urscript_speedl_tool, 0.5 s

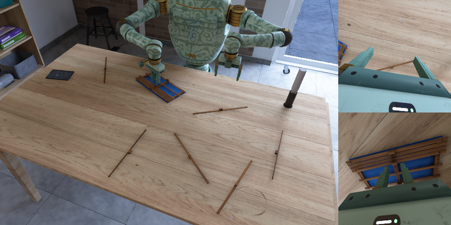R -73 888 1234, 0 100 0, -67 0 74, 32. L 322 816 1176, 0 100 0, 93 0 -36, 110. Base. Camera 948, 0 68 73, 100 -1 0

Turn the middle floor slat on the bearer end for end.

speedl(in_tool([0.000, 0.001, 0.055, 0.00, 0.00, -0.02]), a=5) # right
rq_move(181) # right
speedl(in_tool([0.000, 0.000, 0.000, 0.00, 0.00, 0.00]), a=5) # left
rq_move(0) # left
set_base([0.000, 0.000, 0.000])
